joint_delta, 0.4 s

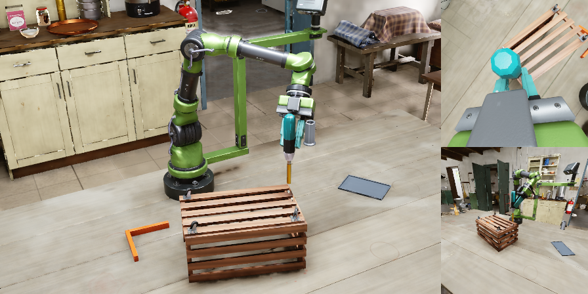R joints -4 12 43 94 -76 99 70, 383 158 303, 43 -43 -79, -71 -70 0, 29. Camera 1514 -548 981, -81 36 -46, 42 90 -4

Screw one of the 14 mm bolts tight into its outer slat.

R501507499520502477527471
